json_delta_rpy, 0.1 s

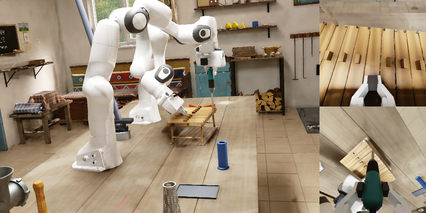R 493 113 314, 0 0 -100, 71 -70 0, 31. L 354 18 131, 73 -1 -69, -1 -100 1, 0. Camera 720 -1784 579, -26 94 -22, 97 24 -9

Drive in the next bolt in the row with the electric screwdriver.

{"right": {"position": {"x": 0.0, "y": -0.1, "z": -1.9}, "grip": 0.00}, "left": {"grip": 0.01}}
